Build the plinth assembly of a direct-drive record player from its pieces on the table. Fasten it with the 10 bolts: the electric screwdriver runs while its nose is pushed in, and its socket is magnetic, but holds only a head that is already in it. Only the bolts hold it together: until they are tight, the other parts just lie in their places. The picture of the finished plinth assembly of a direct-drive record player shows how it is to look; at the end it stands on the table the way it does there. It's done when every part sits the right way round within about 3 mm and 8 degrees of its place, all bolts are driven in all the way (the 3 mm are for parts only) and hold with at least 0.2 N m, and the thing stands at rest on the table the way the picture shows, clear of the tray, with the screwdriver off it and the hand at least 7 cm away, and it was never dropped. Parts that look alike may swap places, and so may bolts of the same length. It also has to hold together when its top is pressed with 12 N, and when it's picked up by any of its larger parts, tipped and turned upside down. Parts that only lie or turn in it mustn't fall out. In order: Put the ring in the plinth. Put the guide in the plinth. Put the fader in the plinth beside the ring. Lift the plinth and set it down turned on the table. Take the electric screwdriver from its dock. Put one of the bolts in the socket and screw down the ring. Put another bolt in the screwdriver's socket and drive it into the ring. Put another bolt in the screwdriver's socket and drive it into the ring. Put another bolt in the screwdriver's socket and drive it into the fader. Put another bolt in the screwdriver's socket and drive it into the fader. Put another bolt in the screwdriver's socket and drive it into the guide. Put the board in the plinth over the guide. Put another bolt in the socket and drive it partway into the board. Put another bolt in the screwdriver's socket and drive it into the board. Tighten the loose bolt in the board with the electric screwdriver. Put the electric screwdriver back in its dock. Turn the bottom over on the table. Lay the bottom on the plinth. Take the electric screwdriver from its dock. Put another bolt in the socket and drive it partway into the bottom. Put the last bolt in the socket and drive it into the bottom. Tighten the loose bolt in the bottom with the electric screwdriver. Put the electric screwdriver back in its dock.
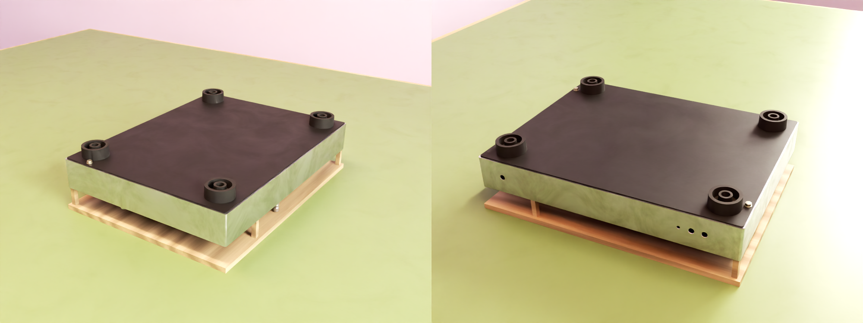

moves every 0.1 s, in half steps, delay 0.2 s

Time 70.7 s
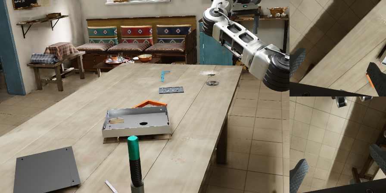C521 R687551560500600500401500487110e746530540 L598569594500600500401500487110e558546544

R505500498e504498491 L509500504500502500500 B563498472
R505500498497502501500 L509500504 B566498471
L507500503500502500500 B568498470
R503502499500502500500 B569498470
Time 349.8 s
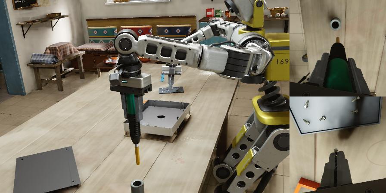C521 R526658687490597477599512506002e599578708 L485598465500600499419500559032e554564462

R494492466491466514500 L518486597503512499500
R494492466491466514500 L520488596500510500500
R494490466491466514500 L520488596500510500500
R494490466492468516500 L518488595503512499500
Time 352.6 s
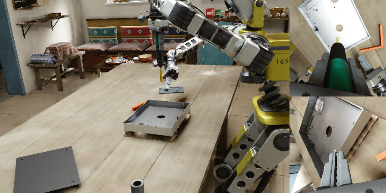C521 R517641635476559423456564563002e593585706 L511580600500600499462501592032e529539531

R493488468496482531500
R495488469496482531500 L500498500
R496488467495482533500
R495488464497482534500
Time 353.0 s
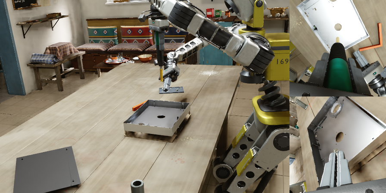C521 R516638628474551418433552553002e591588705 L511580600500600500462500593032e529539532

R494488466497484534500
R493486468495484533500
R496486467495484533500
R496486467497486534500e488516492
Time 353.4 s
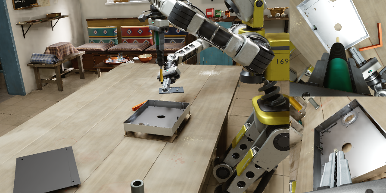C521 R515636621473542413416534542002e589592704 L511580601500600500462500593032e529539532

R496486467497486534500
R496488471496486531500
R497492479497488525500
R497494483498492519500
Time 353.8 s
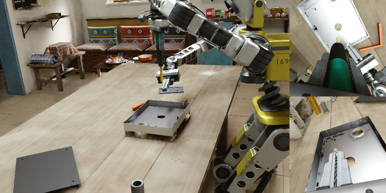C521 R514633614474533409406512532002e587597702 L511580601500600500462500593032e529539532

R498496490499496511500
R498498495499498506500
hold
hold
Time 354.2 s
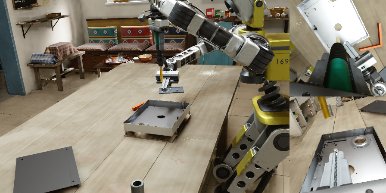C521 R513631610475529408404501526002e585600700 L511580601500600500462500593032e529539532

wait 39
L501500507
L502508523
L506516538
L508520544
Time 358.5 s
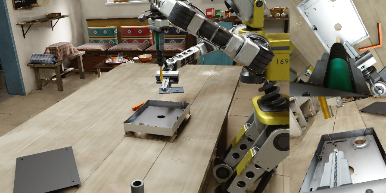C521 R513631610475528407403500526002e585600700 L511581602500600500462500593032e529539534

L507520537
L505520522e503502517
L503518508
L502514501
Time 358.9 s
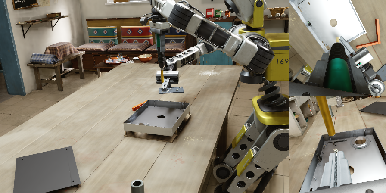C521 R513632610475528407403500526002e585600700 L512585610500600500462500593032e529541541

L500512500
R501498498
hold
hold
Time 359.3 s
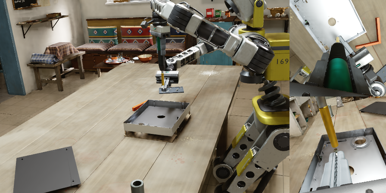C521 R513632610475528407403500526002e585600700 L512589610500600500462500593032e529542541

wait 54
L501500498
L502502496
L502504496
L501504498
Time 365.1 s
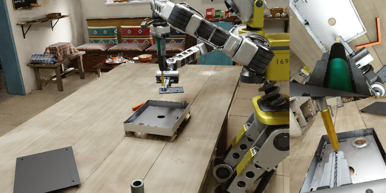C521 R513631610475528407403500526002e585600700 L513589610500600500462500593032e529542540

L500502500
L500500500500502500500
L500502500500514500500
L501502498500528500500
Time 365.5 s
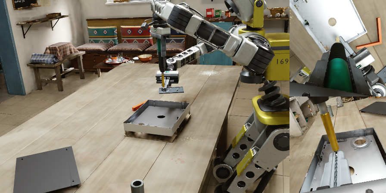C521 R513631610475528407403500526002e585600700 L513590610500600500462500593032e528542540

R500498500 L501502498500536500500
L501500498499540502500
L501500498499540502500
L502500501498538499500
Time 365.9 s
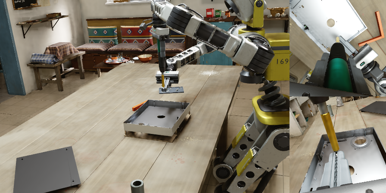C521 R513632610475529408403500526002e585600700 L513590610500600500479500598032e528543539

L502500501498538499500
L502502501500538500500
L500502500500538500500
L500500500500538500500
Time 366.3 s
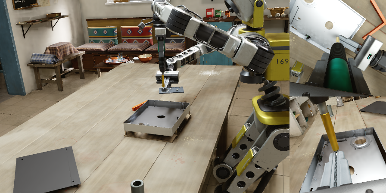C521 R513632610475529408403500526001e585600700 L513590610499600500509500600032e527544540

L500500500500538500500
L500500500500538500500
L501500498500538500500
L501500498500538500500
